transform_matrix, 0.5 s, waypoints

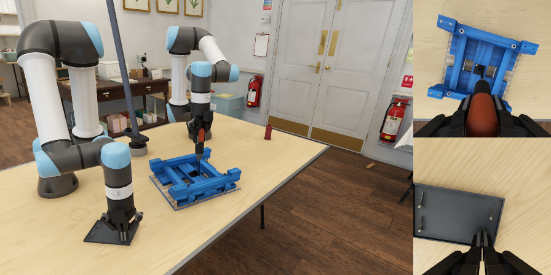R 503 -382 30, 0 -1 -100, 67 75 -1, 2. L 434 24 222, 1 0 -100, 0 100 0, 36. Camera 1106 -685 624, -62 69 -38, 73 68 4
right matrix: -0.747 0.665 -0.004 0.503 0.665 0.747 -0.005 -0.382 0.000 -0.007 -1.000 0.030; gripper: 0.002
left matrix: -1.000 0.000 0.013 0.434 0.000 1.000 -0.004 0.024 -0.013 -0.004 -1.000 0.222; gripper: 0.036

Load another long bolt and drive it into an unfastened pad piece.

right matrix: -0.658 0.739 -0.148 0.491 0.696 0.671 0.255 -0.361 0.288 0.064 -0.955 0.062; gripper: 0.000
left matrix: -1.000 0.000 0.011 0.432 0.000 1.000 -0.002 0.009 -0.011 -0.002 -1.000 0.261; gripper: 0.001
